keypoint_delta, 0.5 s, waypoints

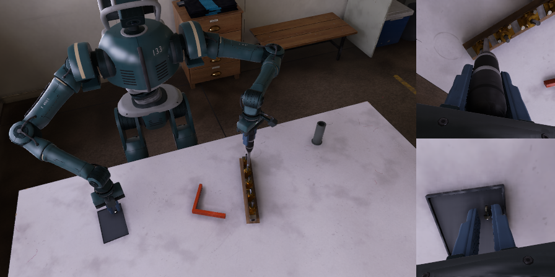R -427 1100 686, 0 100 0, 88 0 47, 16. L 113 935 884, -2 100 2, -68 0 -73, 33. Base. Camera 1123, -4 72 69, 100 5 0

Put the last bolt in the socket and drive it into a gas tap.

R494493505510500487490500511 L500505500524500525479499476 B500500500
